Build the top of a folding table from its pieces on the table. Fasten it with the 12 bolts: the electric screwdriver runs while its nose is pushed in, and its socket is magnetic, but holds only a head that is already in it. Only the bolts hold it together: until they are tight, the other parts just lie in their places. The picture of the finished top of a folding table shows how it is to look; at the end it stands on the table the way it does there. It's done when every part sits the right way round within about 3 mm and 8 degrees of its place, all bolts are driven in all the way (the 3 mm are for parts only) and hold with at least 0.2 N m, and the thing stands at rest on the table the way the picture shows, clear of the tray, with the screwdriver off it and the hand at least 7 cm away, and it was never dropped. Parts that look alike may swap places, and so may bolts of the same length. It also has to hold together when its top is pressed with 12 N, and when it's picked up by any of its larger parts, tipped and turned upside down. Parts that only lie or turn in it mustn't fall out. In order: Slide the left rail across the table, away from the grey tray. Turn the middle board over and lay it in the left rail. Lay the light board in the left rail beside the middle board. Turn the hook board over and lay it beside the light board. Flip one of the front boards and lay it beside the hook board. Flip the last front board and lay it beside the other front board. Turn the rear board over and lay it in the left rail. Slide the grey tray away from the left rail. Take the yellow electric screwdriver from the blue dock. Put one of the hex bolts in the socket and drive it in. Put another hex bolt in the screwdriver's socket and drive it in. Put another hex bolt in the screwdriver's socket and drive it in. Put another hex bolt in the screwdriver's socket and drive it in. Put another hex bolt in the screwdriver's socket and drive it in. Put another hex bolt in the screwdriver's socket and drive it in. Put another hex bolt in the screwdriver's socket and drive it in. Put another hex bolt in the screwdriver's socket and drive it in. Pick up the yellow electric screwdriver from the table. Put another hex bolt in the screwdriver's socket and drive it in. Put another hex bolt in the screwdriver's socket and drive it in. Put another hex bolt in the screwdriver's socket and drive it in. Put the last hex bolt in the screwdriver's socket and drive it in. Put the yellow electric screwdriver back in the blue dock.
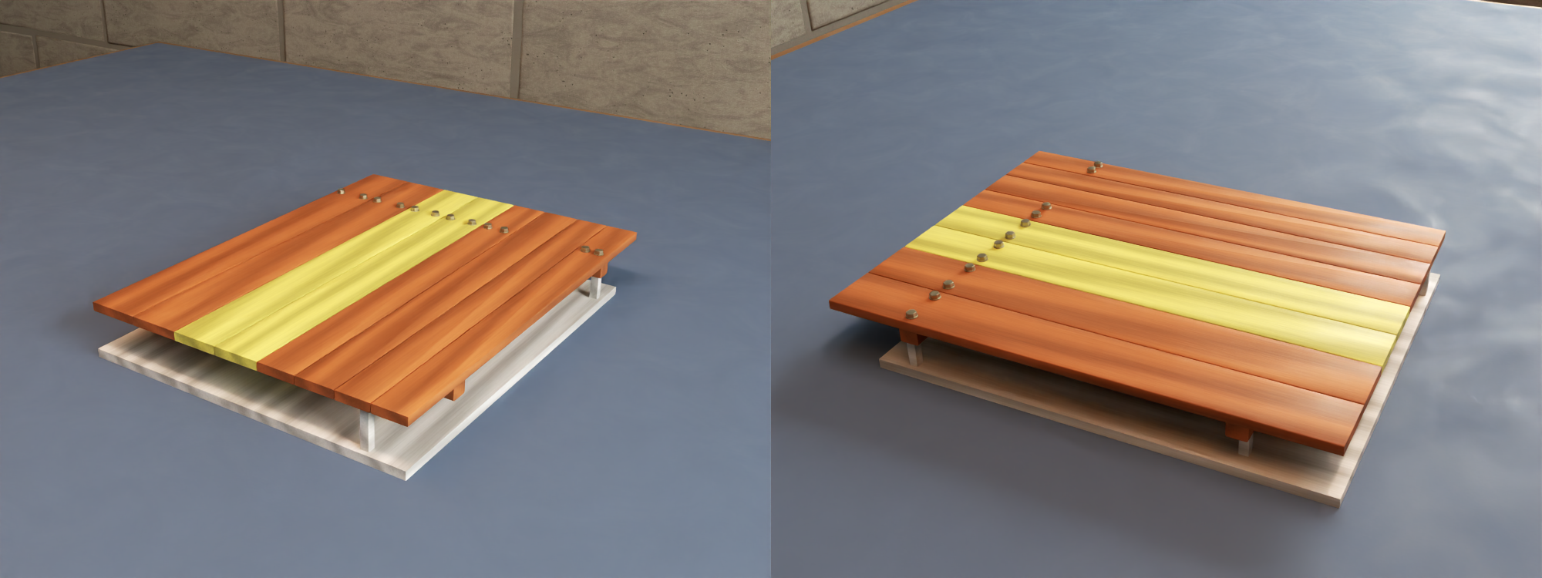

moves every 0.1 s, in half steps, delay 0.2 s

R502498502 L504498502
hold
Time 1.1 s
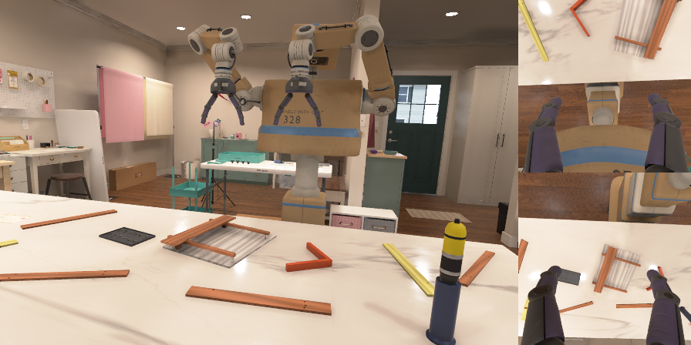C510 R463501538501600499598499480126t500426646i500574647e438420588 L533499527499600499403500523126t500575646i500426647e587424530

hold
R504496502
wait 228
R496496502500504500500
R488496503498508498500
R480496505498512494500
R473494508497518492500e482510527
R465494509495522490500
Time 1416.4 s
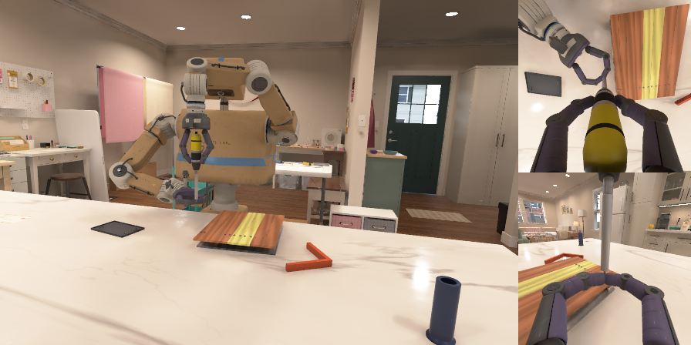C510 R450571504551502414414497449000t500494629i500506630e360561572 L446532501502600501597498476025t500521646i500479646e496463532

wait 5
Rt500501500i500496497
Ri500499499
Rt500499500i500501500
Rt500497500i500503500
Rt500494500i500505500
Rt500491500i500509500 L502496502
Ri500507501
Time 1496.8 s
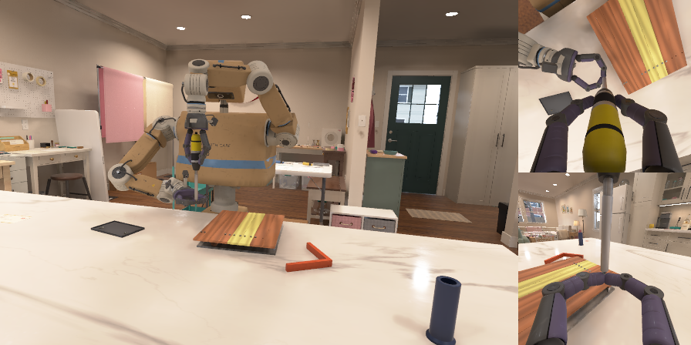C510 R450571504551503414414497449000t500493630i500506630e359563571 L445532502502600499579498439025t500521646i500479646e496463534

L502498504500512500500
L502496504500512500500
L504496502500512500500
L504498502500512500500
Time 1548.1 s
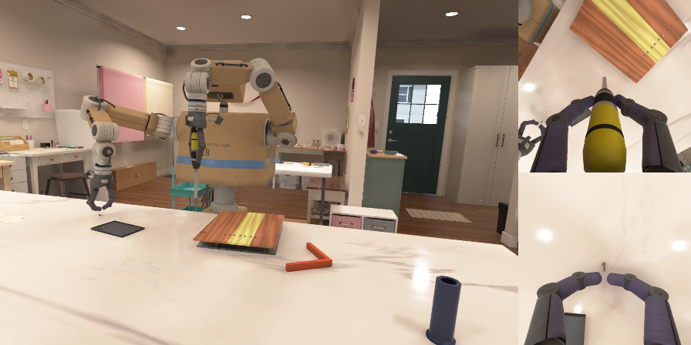C510 R351591542492600503529499596006t500488630i500511631e330494579 L445531504500600498552499414025t500521646i500479646e498461535

R502496502500498500500
hold
hold
hold
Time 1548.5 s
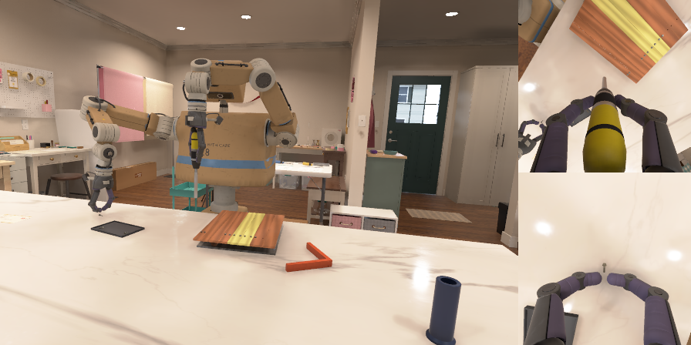C510 R351592542491600503521499598006t500488630i500511631e330494578 L445531504500600499552499414025t500521646i500479646e498461535

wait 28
R502502502
R502510502
R502516502498498502500
R502518500e498522496
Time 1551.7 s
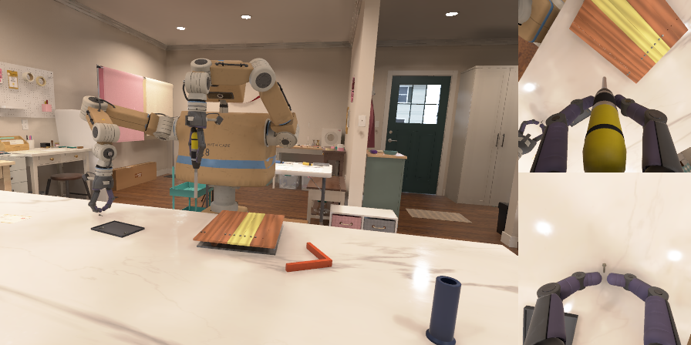C510 R351592542491600503521499598006t500488630i500511631e330495578 L445531504500600499552499414025t500521646i500479646e499461535

R502514502 Le492502501
R502508502
R502502500 L504496502500500500500
R502502502
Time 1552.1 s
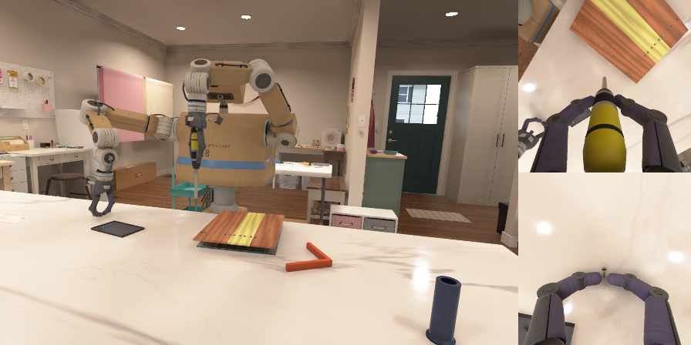C510 R351596542490599503520499598006t500488630i500511631e330498577 L445531504500600498552498414025t500521646i500479646e498461535

hold
Rt500501500i500499500
R502500502i500498499
R502502502t500503499i500495498
R502504502t500504498i500493496
Rt500504498
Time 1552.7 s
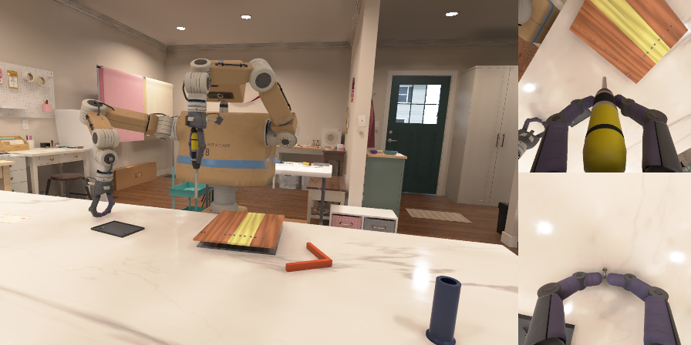C510 R351597542490600502520500598005t500489629i500510630e330498577 L445531504501600499552499414025t500521646i500479646e498461535

R500502504i500495498
hold
L502496504
Rt500503500
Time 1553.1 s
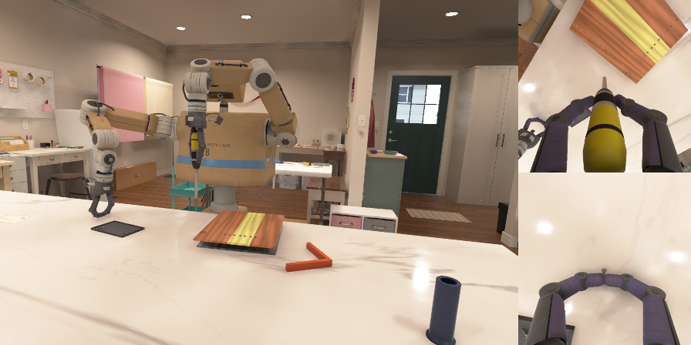C510 R351598542490600502520500598000t500492627i500506628e330498577 L445531504501600499552499414025t500521646i500479646e498461535

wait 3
Ri500495498
hold
hold
Ri500496499
R502498504t500502500
R502494504i500497499
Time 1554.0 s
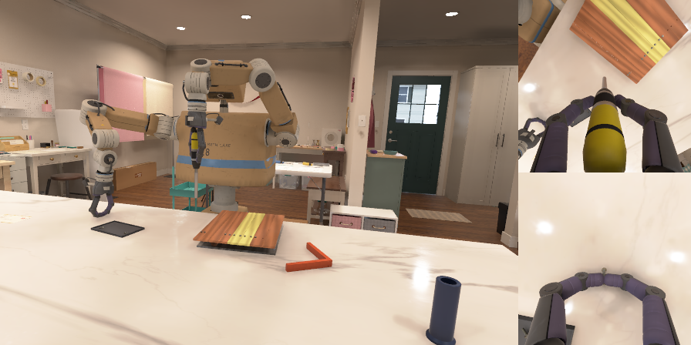C510 R351597542490600502520500598000t500492628i500506628e330498577 L445531504501600499552499414025t500521646i500479646e498461535

R502488504
R502484504i500496498
R502484502
R502488500
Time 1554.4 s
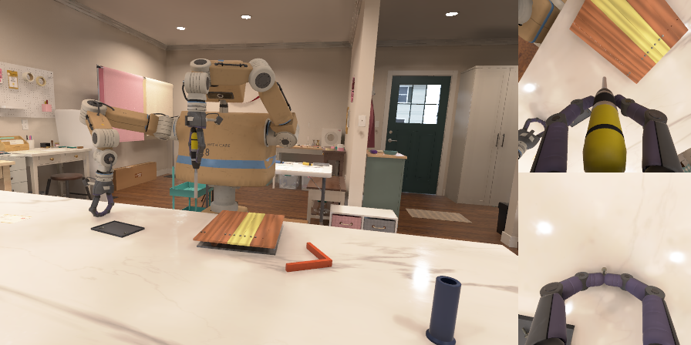C510 R351597542490600502520500598000t500492629i500506629e330498577 L445531504501600499552499414025t500521646i500479646e498461535

hold
hold
hold
hold
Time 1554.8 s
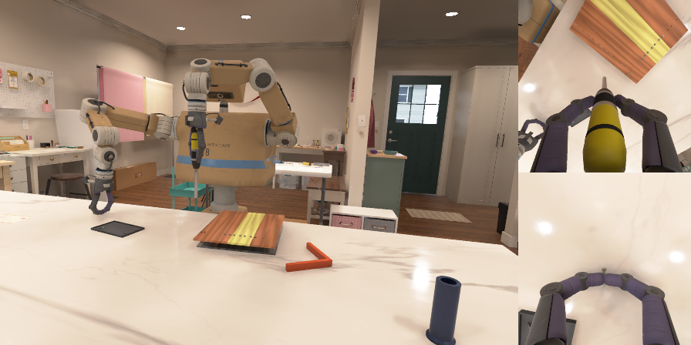C510 R351595542490600502520500598000t500492629i500506629e330497578 L445531504501600499552499414025t500521646i500479646e498461535

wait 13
R502496502500504500500
R502492502500514500500
R502486500500528500500
R502478500500548500500 L504498502
R504472498500568500500
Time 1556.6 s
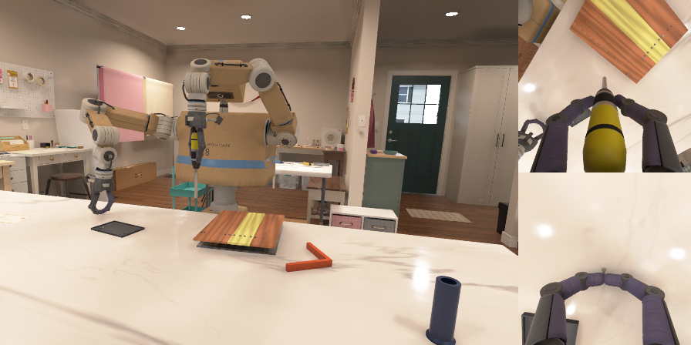C510 R351594542491600503527499596000t500492629i500506629e330497578 L445531504501600499552499414025t500521646i500479646e498461535

R506466498500586500500
R506460498500602500500 L504496502
R506458498500608500500e506480502
R508460493500614500500
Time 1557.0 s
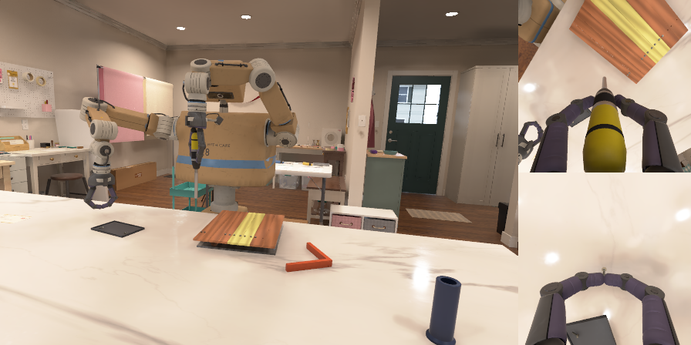C510 R350588541494600507573499568000t500492629i500506629e330495578 L445531504501600499552499414025t500521646i500479646e498461535

R511462489500614500500e506484498
R513466485502614500500e508480497
R517470481502614500500
R518472479500612500500e504494498
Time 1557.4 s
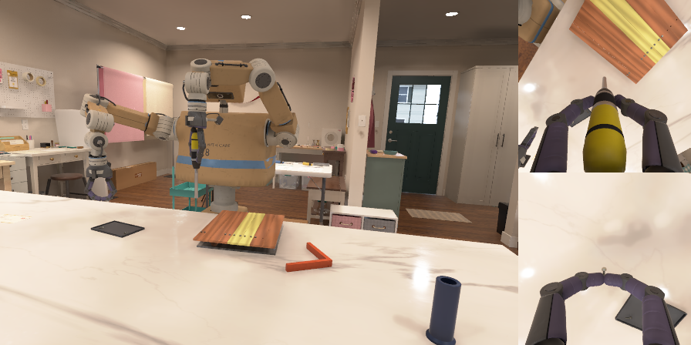C510 R350580539501600509600499491000t500492629i500506629e330492579 L445531504501600499552499414025t500521646i500479646e498461535

R520472476500612500500
R522474476500612500500e500496500
R519474483500608498500e499490510
R511472491500604494500
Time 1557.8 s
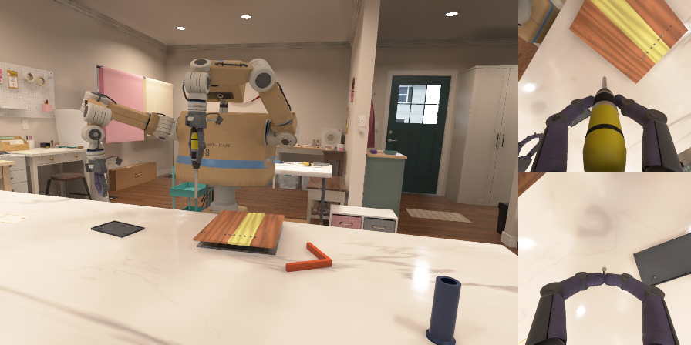C510 R353575536508600506561500420000t500492629i500506629e331490579 L445531504501600499552499414025t500521646i500479646e498461535

R497470510499594488500
R486468525497582484500
R475468542496566478500e463524591
R470470550494552474500
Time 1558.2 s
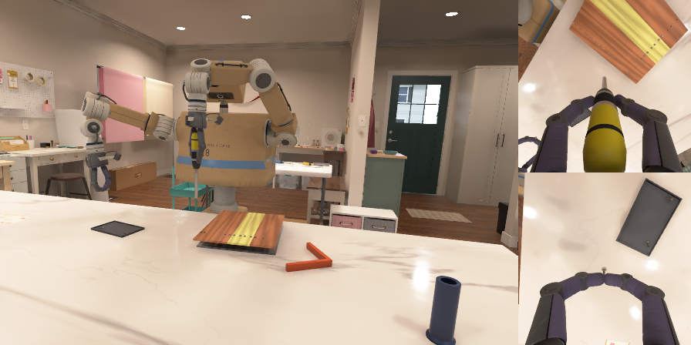C510 R354570537515599497491498400000t500492629i500506629e328490585 L445531504501600499552499414025t500521646i500479646e498461535

R472472552490542475500
R480478548490530477500
R487482541488524477500
R494488533489516481500
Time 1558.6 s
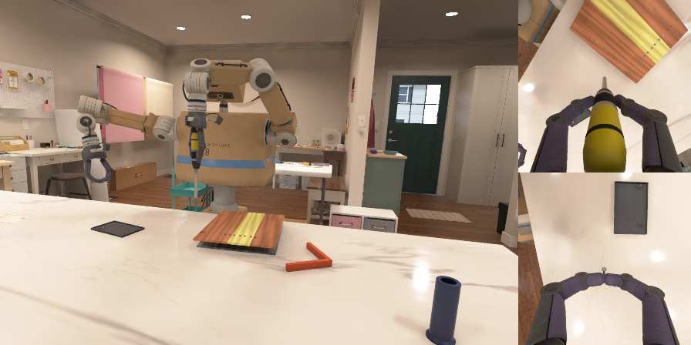C510 R350565546528595485457498410000t500492629i500506629e321497607 L445531504501600499552499414025t500521646i500479646e498461535

R502492526489512483500 L504496502500500498500
R511494517489508483500
R519498511489502483500
R524500504489500483500
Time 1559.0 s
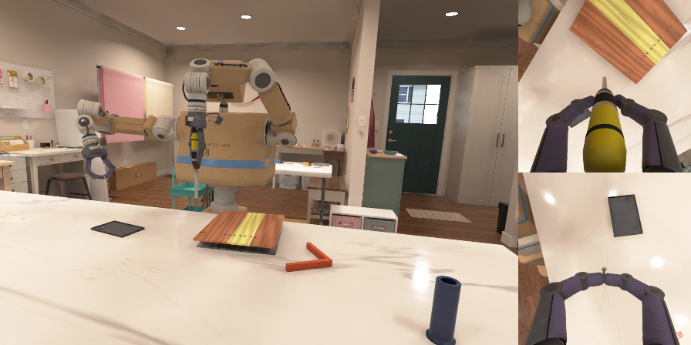C510 R348563554540587470444498417000t500492629i500506629e320509623 L445531504501600499552498414025t500521646i500479646e498461535

R532504500489498483500
R540506493489496485500
R543508487489494485500
R549508482489494483500
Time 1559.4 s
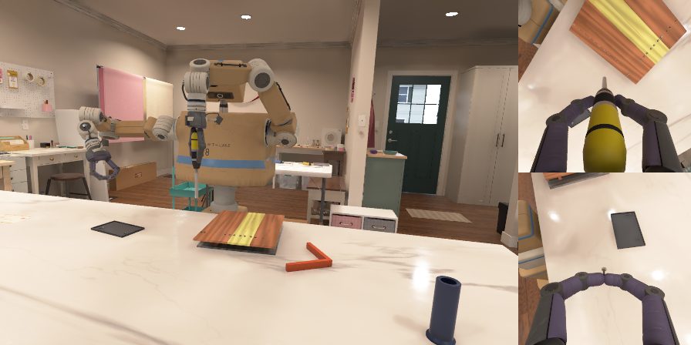C510 R354564554551578464444498417000t500492629i500506629e321516630 L445531504502600499552498414025t500521646i500479646e497461535

R553510480489494483500
R556510476489492483500
R560510471489492483500
R564512469489494483500
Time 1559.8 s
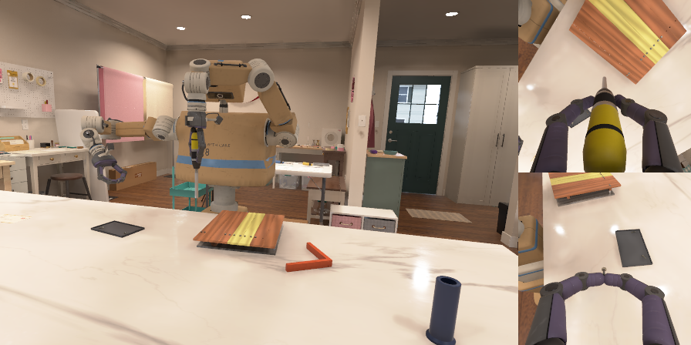C510 R365566549561569461448498415000t500492629i500506629e322517630 L445531504502600499552498414025t500521646i500479646e497461535

R568514467489494483500
R570514465489494485500
R569512463489496485500e494494440
R571512463489498483500 Le498502498
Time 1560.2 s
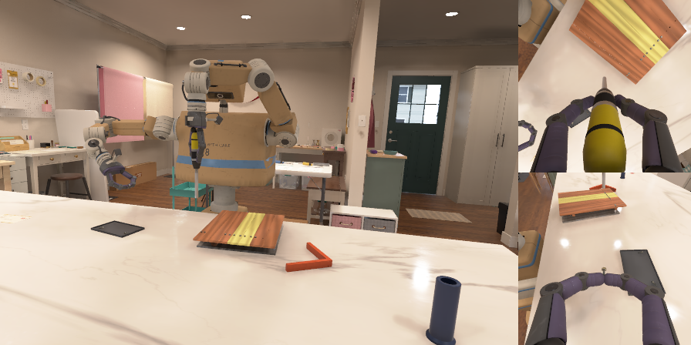C510 R379570542572558460452498412000t500492629i500506629e320513624 L445531504502600499552498414025t500521646i500479646e497461535

R571512463491498483500e499514432 Le500498496
R575510460491498483500 L502494504500500502500e499494492
R573512462491500485500e508524425
R573512462489502485500 L504498502
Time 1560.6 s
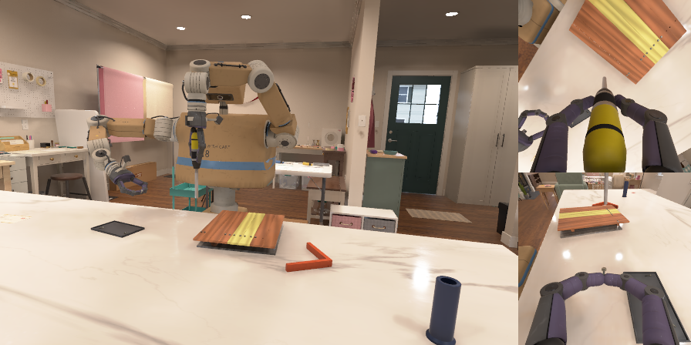C510 R392572534578548459455498411000t500492629i500506629e319513610 L445531504502600499552498414025t500521646i500479646e497462536

R572512465491502485500
R572510465491504485500
R570508465491506487500t500502500
R568506467491506487500e529540438
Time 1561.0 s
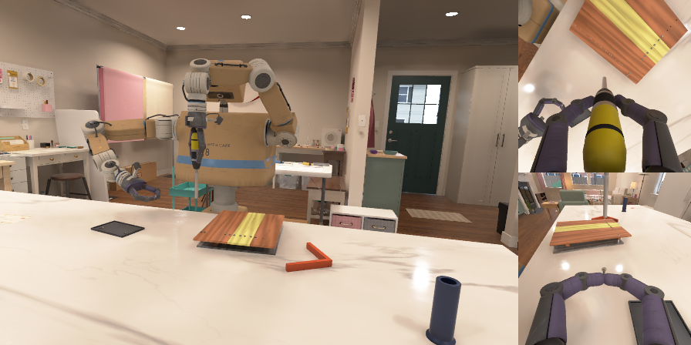C510 R409575525583534457454498411000t500492629i500506629e322518594 L445531504501600499552499414025t500521646i500479646e498461535

R568506467491508487500
R566506469491510487500
R560504471493512488500t500503499i500496498
R558502474493512490500t500503498i500497499
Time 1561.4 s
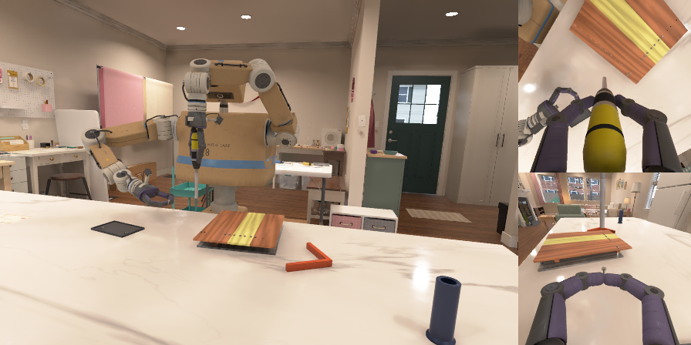C510 R424577517584523451450498413000t500493630i500505629e328527581 L445531504501600499552499414025t500521646i500479646e498461535

R554500476491514491500
R485496509502498502500i500497499
Rt500502499
R483496511502496504500
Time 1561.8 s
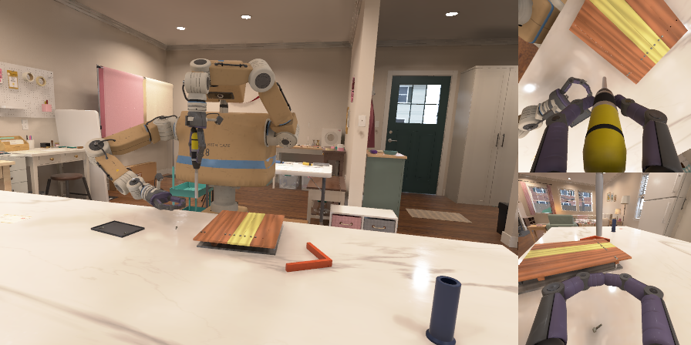C510 R434578512581515444444497417000t500494629i500505629e335537574 L445531504501600499552499414025t500521646i500479646e498461535

hold
R504498500
hold
hold
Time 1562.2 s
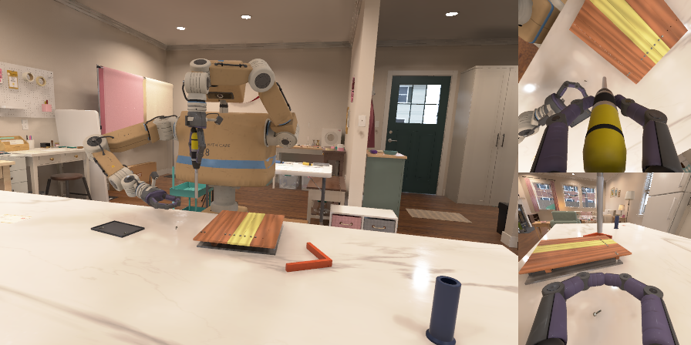C510 R429578514583519447447498415000t500494629i500505629e332534577 L445531504501600499552499414025t500521646i500479646e498461535

hold
L504496500
hold
Le500496504
hold
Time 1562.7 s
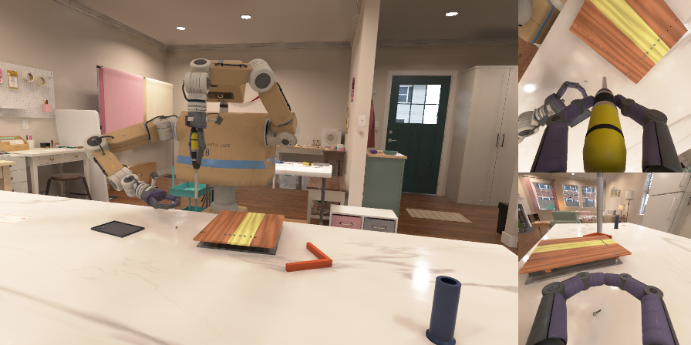C510 R429578514583519447447498415000t500494629i500505629e332534577 L445531504501600499552499414025t500521646i500479646e498461535

hold
hold
hold
hold
hold
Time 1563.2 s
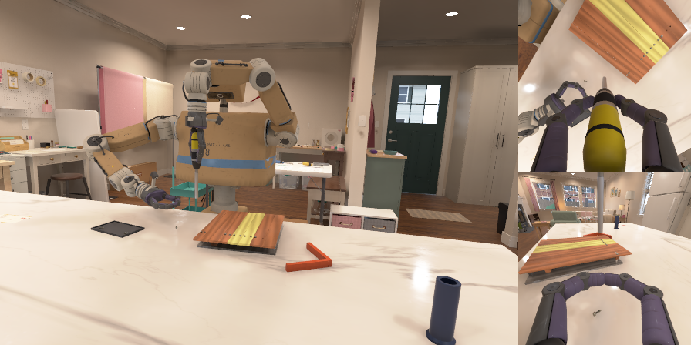C510 R429578514583519447447498415000t500494629i500505629e332534577 L445531503501600499552499414025t500521646i500479646e498460536

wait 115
R498496504498494504500t500501499i500498499 L512496503
R492496505497488510500t500498500i500502500 L526498502
R484496507494478523500t500495501i500506501 L550496502
R477496510490466531500e493438482 L573496505
R469496512489458541500 L593494507
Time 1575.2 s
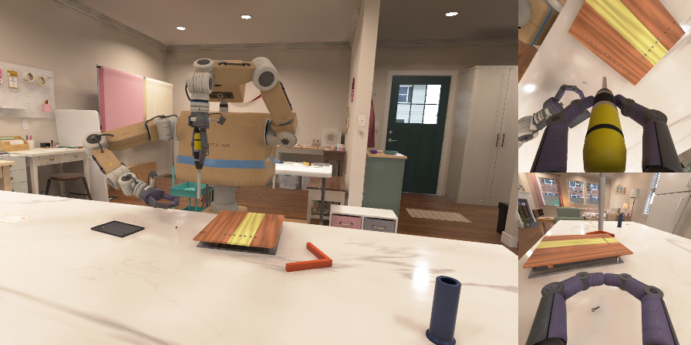C510 R428578515585522452452493412000t500492629i500505629e331532577 L449531504501600499552499414025t500521646i500479646e501460535

R463494515486452549500 L609494508
R463492517486450553500 L613494508e604488496
R461494515486450557500 L613496506
R463494517488452559500e537416459 L613496508
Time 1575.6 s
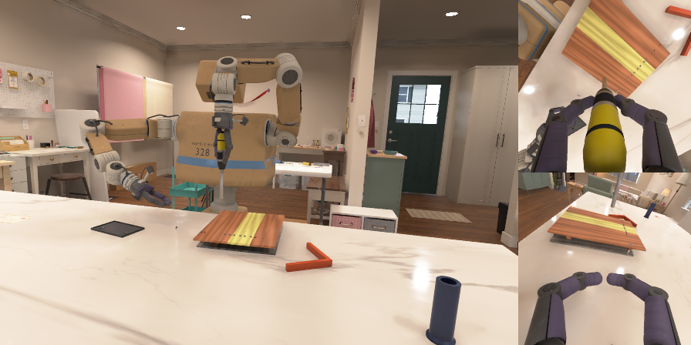C510 R421578517587542472481476405005t500489630i500510630e330517574 L466531504500600499552499414025t500521646i500479646e521457531

R465494517489454561500 L613496508
R465494519489454563500 L607496508
R465494519489458565500e565420457 L595496507
R465496519489462567500 L571496505
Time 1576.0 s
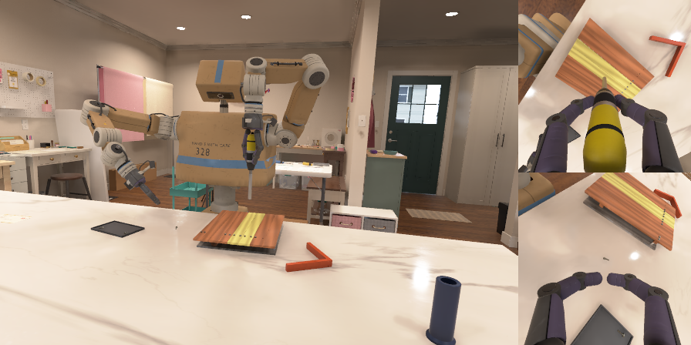C510 R409577521564577496531468410005t500489630i500511630e336499567 L493531506500600499552499414025t500521646i500480646e543456533

R465496521491464567500 L546494503e529504516
R467498518493472561500 L524496502
R473498516492478553500 L508494503
R483498511495484536500 L500494502
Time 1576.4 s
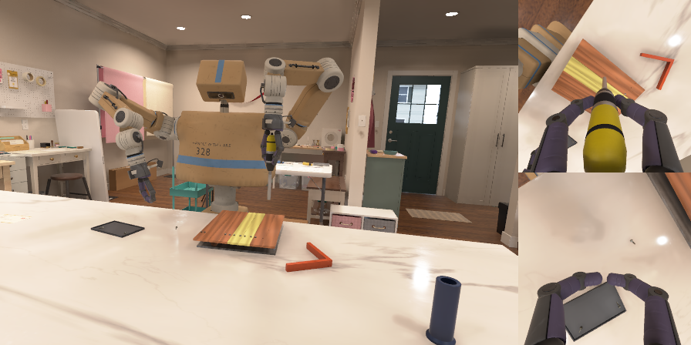C510 R401577524523597501565485426005t500489630i500511630e350483560 L506531506500600499552499414025t500521646i500480646e556458537

R491498509498492522500
R494498506499496510500
R496496504500498504500
hold
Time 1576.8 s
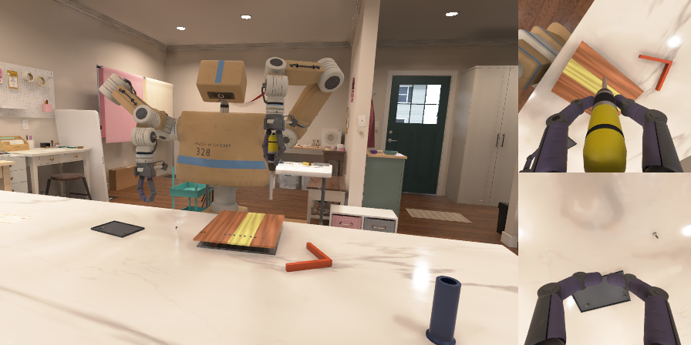C510 R397576525501600499574499432005t500489630i500511630e363476556 L507531506501600499552499414025t500521646i500480646e557458537

R500498502
hold
hold
B500503500
B501514500
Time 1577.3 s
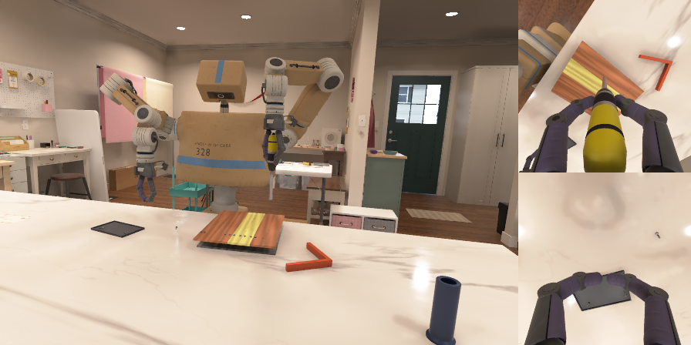C510 R397576525500600499574499433005t500489630i500511630e364475555 L507531506501600499552499414025t500521646i500480646e556458537

B501530500
B501543500
B502550499
B502551499
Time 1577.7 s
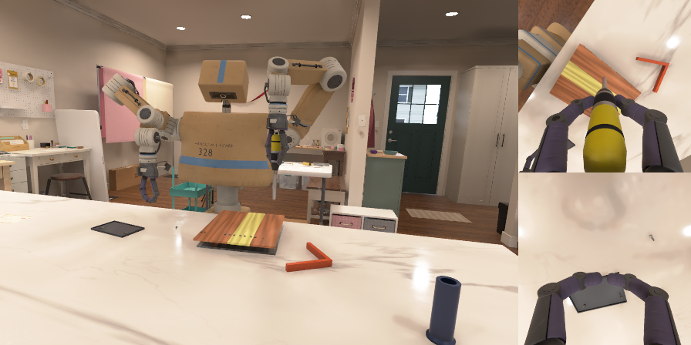C510 R402576524500600499574499433005t500489630i500511630e370475554 L511530505502600499552498414025t500521646i500480646e563458536

B502544500
B501531500
B500515500
Li500533483
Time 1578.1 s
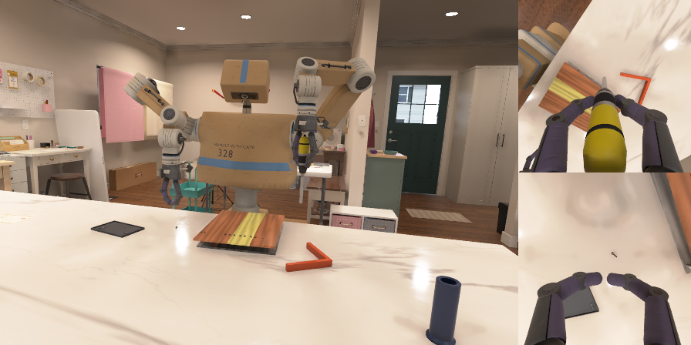C510 R423576518499600499574500433005t500489630i500511630e389475548 L533531498500600499552499414025t500521646i500480646e582458530

hold
hold
hold
hold
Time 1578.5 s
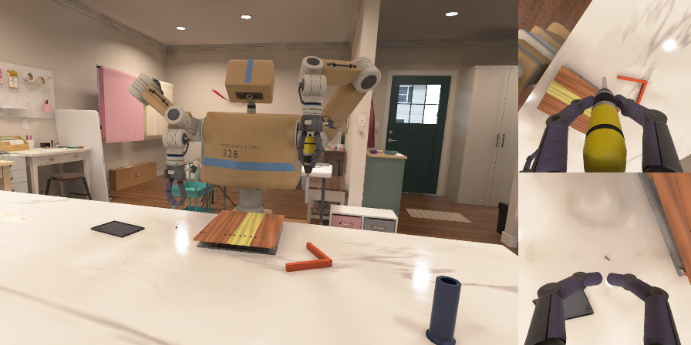C510 R425576517500600499574499433005t500489630i500511630e393475547 L535530498501600499551499414025t500521646i500480646e585458529

hold
hold
hold
hold
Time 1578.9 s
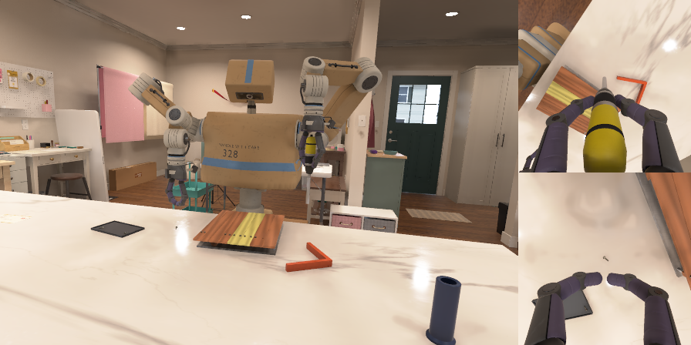C510 R426576517500600499574500433005t500489630i500511630e393475547 L536531498501600499552499414025t500521646i500480646e586458529

hold
hold
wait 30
R500504502500490500500
R500512500502478498500
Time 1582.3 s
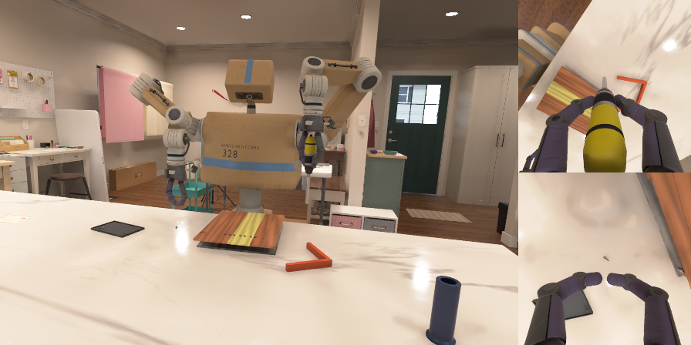C510 R426576517500600499574499433005t500489630i500511630e393475547 L536531498501600499552499414025t500521646i500480646e586458529

R500524498504460498500
R500536496506442496500e502538478
R500544494508428495500e502552472
R500548494510422497500
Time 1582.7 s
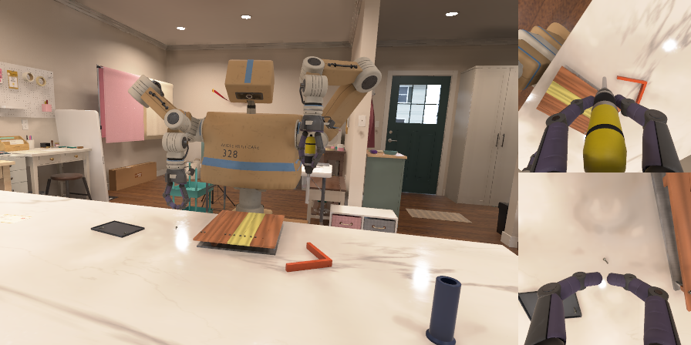C510 R426580516501600501587500451005t500489630i500511630e394477546 L536531498501600499552499414025t500521646i500480646e586458529

R502542494508432497500e516546475
R502530496504448498500
R498516500502468500500
R500504502
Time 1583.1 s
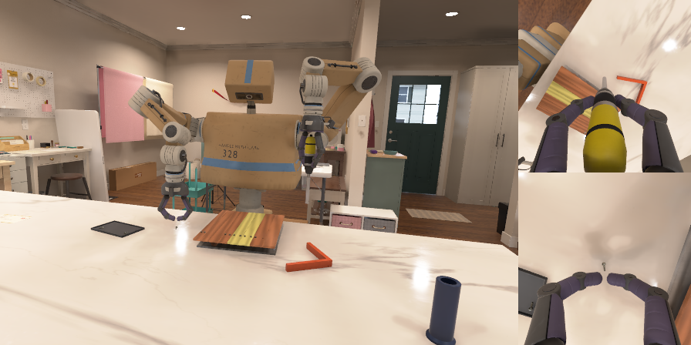C510 R427590513501600509600499500005t500489630i500511630e396487540 L536531498501600499552499414025t500521646i500480646e586458529

R500502502500496500500
hold
R498498502
hold
